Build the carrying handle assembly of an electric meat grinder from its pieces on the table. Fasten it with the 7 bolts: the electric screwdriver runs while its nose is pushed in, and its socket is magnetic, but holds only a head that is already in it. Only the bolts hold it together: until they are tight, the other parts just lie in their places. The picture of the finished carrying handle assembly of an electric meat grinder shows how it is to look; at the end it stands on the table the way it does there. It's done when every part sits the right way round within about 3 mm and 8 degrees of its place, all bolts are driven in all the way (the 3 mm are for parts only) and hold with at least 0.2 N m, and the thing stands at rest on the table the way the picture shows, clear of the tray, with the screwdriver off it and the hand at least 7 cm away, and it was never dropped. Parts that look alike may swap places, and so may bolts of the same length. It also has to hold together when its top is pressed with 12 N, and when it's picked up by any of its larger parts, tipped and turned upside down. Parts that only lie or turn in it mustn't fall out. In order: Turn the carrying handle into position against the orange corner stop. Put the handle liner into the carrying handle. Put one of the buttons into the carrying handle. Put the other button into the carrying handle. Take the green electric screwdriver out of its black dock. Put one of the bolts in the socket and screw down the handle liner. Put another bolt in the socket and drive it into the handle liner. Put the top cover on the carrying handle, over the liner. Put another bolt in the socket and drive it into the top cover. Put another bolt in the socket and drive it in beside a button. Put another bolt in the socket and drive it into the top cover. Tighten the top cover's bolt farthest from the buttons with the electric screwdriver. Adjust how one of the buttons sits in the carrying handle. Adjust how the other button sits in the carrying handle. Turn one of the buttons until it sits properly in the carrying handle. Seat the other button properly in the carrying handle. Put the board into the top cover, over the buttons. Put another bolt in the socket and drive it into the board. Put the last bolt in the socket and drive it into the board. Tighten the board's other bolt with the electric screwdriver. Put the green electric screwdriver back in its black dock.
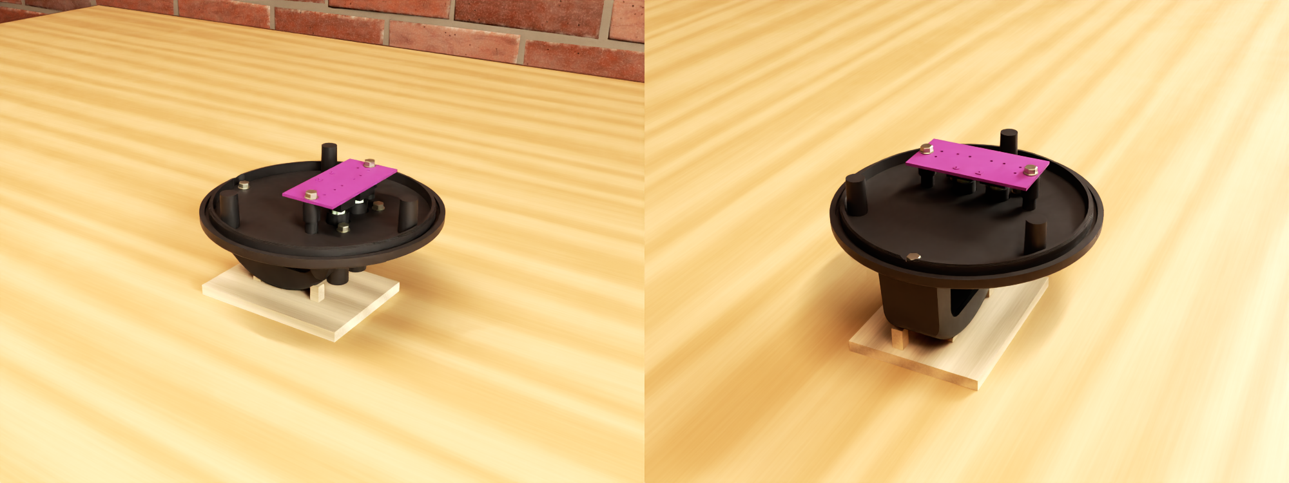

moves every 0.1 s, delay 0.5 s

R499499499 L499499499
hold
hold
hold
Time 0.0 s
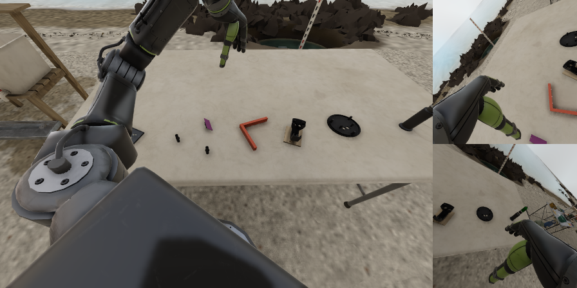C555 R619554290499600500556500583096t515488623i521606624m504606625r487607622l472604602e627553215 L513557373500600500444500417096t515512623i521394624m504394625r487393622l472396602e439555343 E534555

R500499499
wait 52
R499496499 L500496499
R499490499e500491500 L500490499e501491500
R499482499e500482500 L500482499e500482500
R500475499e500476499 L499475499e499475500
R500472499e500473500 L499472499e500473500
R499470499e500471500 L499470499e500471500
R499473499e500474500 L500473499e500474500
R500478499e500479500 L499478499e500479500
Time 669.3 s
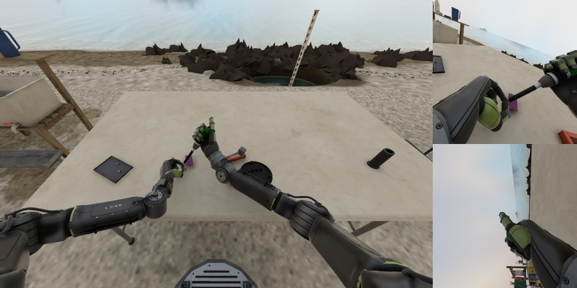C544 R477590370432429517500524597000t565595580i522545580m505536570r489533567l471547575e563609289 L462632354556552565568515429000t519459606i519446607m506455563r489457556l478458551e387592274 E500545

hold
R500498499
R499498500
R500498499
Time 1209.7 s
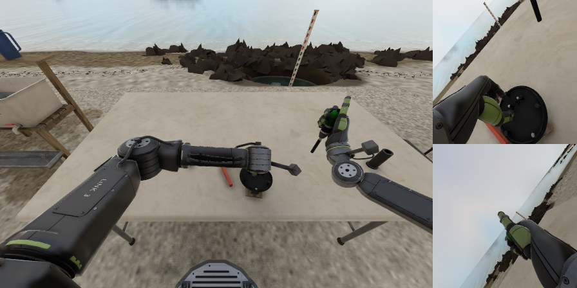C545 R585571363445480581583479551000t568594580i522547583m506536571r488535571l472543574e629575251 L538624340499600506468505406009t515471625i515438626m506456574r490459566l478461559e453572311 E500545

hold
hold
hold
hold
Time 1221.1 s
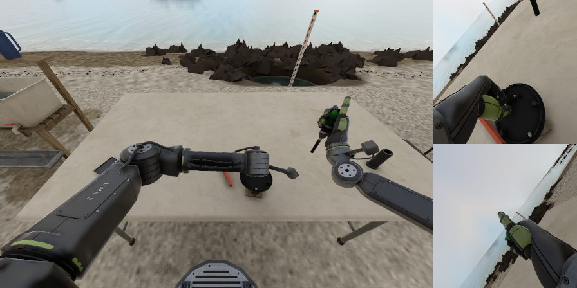C545 R585571363445480581583479551000t568594580i522547583m506536571r488535571l472543574e629575251 L538628340499600506467505406000t515463625i516443626m506456572r490459565l479461558e453576310 E500545

hold
hold
hold
Lm500500499
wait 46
L499500499500502500500
L499500499500504500500
L499500499500505500500
L499500499500505500500
L499500499500506500500
L499500499500506500500
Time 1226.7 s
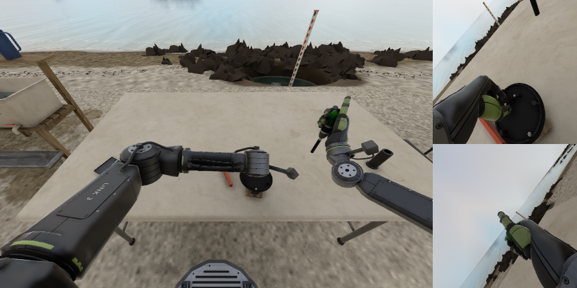C545 R585571363445480581583479551000t568594580i522547583m506536571r488535571l472543574e629575251 L538628340499600506466505406000t515463625i516443625m506456571r490460563l479461557e453576310 E500545

L499500500500505500500
L499500500500505500500
L498500500500505499500
L499500500500505499500
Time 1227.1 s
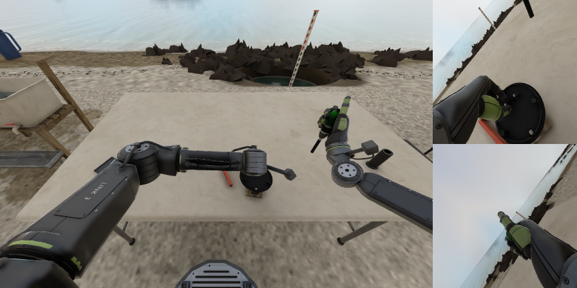C545 R585571363445480581583478551000t568594580i522547583m506536571r488535571l472543574e629575251 L538628340499600506459505409000t515463625i516443625m506456571r490460563l479461557e451576310 E500545

L499500499500503500500
hold
hold
hold
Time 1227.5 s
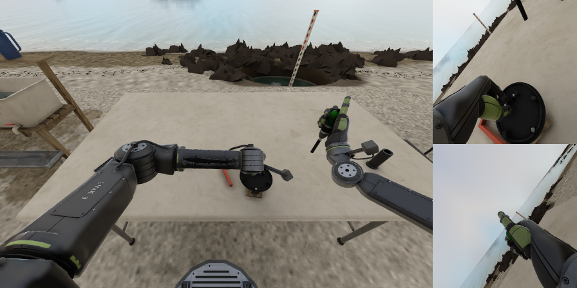C545 R585571363445480581583478551000t568594580i522547583m506536571r488535571l472543574e629575251 L538628341500600506452505412000t516463625i516443625m506456571r490460563l479461557e449575311 E500545

hold
hold
hold
hold
hold
hold
hold
Lt499498499
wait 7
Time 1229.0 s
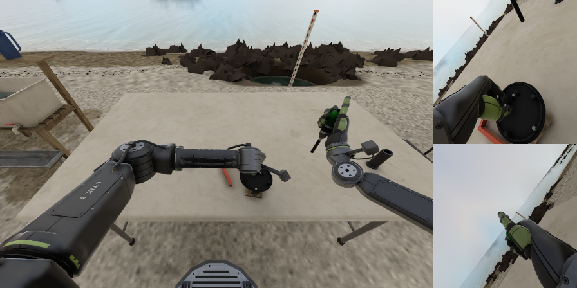C545 R585571363445480581583479551000t568594580i522547583m506536571r488535571l472543574e629575251 L538628340500600506450505414000t515463624i516443625m506456571r490460563l479461557e448575311 E500545

hold
hold
hold
hold
hold
hold
hold
Li500502499
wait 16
L499500500500502500500
L499500500500505500500
L498500500500505500500
L498500500500505500500
L499500500500505500500
L499500500500505500500
L499500500500505500500
L499500501501506499500
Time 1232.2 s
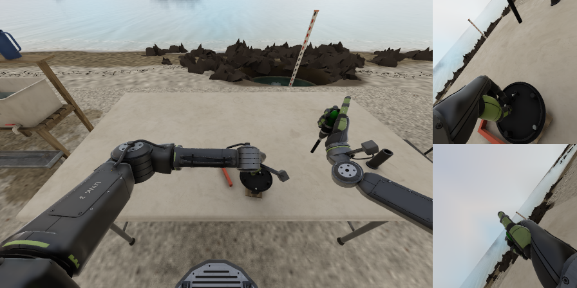C545 R585571363445480581583478551000t568594580i522547583m506536571r488535571l472543574e629575251 L538628341500600506446505416000t515463624i516444625m506456571r490460563l479461557e447575311 E500545

L499500501501506499500
L499500500500505500500
hold
hold
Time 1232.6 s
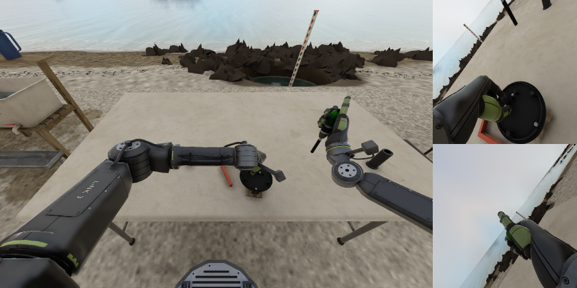C545 R585571363445480581583478551000t568594580i522547583m506536571r488535571l472543574e629575251 L538628341500600505439505421000t515464624i516444625m506456571r490460563l479461557e446575311 E500545

hold
hold
hold
hold
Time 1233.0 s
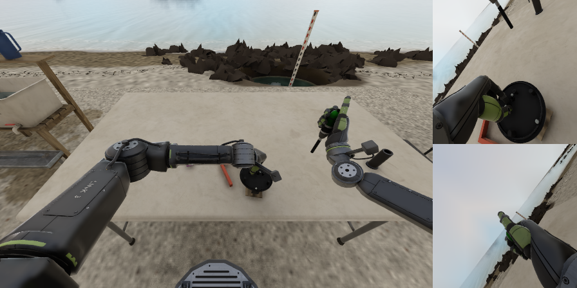C545 R585571363445480581583478551000t568594580i522547583m506536571r488535571l472543574e629575251 L538628341501600506434505425000t515464624i516444625m506456571r490460563l479461557e445574311 E500545

hold
hold
hold
hold
hold
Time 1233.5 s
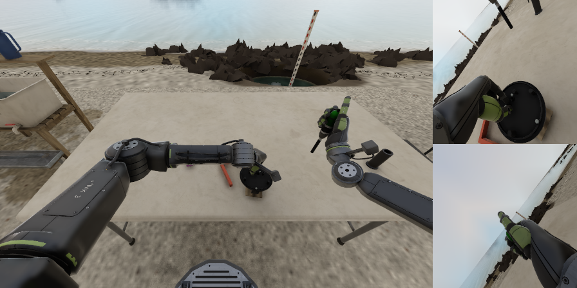C545 R585571363445480581583479551000t568594580i522547583m506536571r488535571l472543574e629575251 L538628341501600506434505425000t515464624i516444625m506456571r490460563l479461557e445574311 E500545

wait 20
Lt500497499
hold
hold
hold
hold
hold
hold
hold
hold
hold
hold
L499501500500499500500
L498501500500497500500
L498501499500496500500
L499501499500495500500
L499500500501495500500
L499500500501495500500
L499501500500495500500
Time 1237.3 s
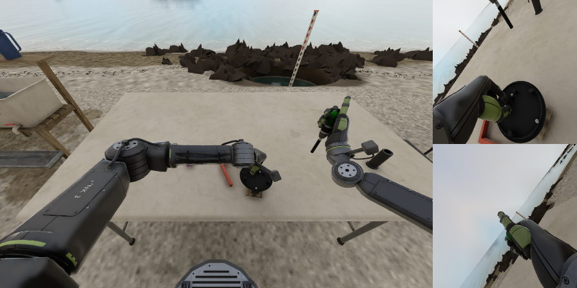C545 R585571363445480581583478551000t568594580i522547583m506536571r488535571l472543574e629575251 L538628341501600506435505424000t516464624i516444625m506456571r490460563l479461557e445574311 E500545

L499501499500494500500
L499501499500494500500
L500501499500495500500
L500501500500496500500
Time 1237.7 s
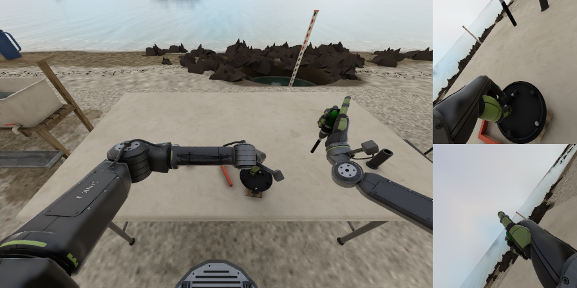C545 R585571363445480581583478551000t568594580i522547583m506536571r488535571l472543574e629575251 L538628341501600506441505420000t515464624i516444625m506456571r490460563l479461557e446575311 E500545

hold
hold
hold
hold
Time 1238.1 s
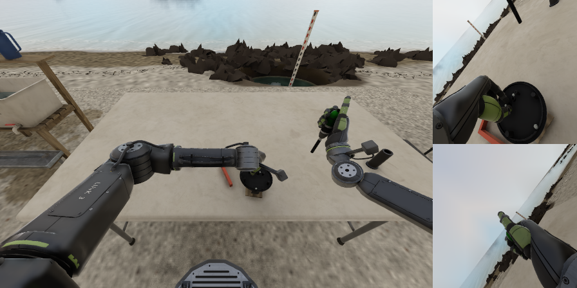C545 R585571363445480581583478551000t568594580i522547583m506536571r488535571l472543574e629575251 L538628341500600506447505415000t515464624i516444625m506456571r490460563l479461557e448576311 E500545

hold
hold
hold
hold
hold
hold
hold
Lt502496499
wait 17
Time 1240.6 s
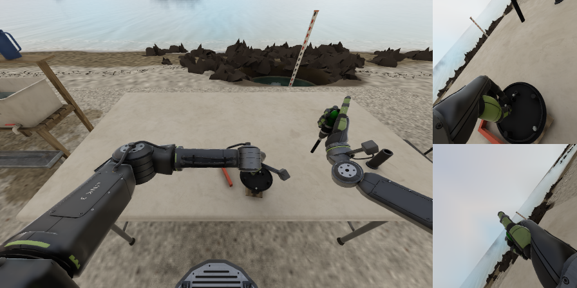C545 R585571363445480581583478551000t568594580i522547583m506536571r488535571l472543574e629575251 L538628341500600506449505414000t515464624i516444625m506456571r490460563l479461557e449576310 E500545

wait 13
L499501499500499500500
L499500499500497500500
L499500499500496500500
L499500499500495500500
L499499499501495500500
L499499499501495500500
L499500499500495500500t501497500
L499500500500494500500
L499500500500494500500
